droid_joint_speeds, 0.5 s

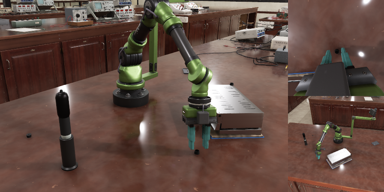R joints 24 41 1 90 -19 47 15, 464 -212 34, 12 -12 -99, -71 -71 0, 35. Camera 789 -906 479, -58 74 -35, 79 62 0

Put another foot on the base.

[0.00, 0.07, 0.00, -0.01, 0.02, -0.08, 0.03, 0.63]
